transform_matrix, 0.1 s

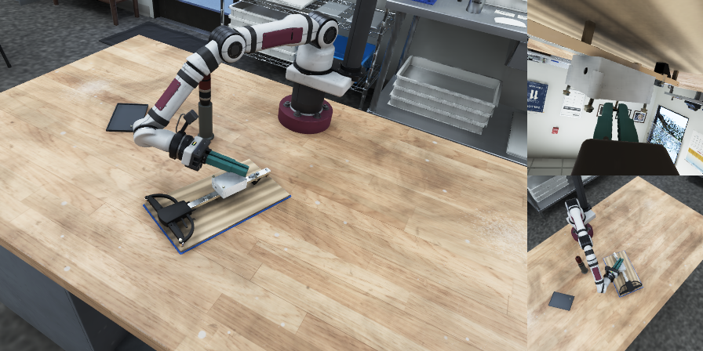R 413 21 842, -27 94 -20, -94 -30 -16, 6. Camera 1030 378 1448, -68 -33 -66, -50 86 8
matrix: 0.214 -0.939 -0.268 0.413 -0.141 -0.301 0.943 0.021 -0.967 -0.164 -0.197 0.842; gripper: 0.006

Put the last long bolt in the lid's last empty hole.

gripper: 0.003
